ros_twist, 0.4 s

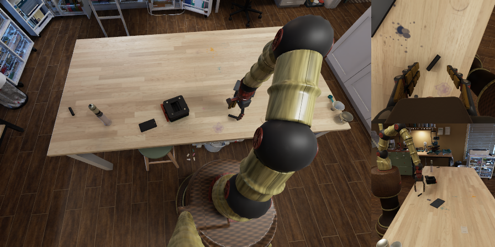R 503 -169 69, -1 -3 -100, -97 -24 2, 80. Base. Camera 39 183 980, 41 -4 -91, -9 -100 0

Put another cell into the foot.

twist: {linear: {x: -0.002, y: -0.008, z: -0.012}, angular: {x: 0.03, y: 0.00, z: 1.29}}
gripper: {position: 0.080}
cmd_vel: {linear: {x: 0.000, y: 0.000}, angular: {z: 0.000}}
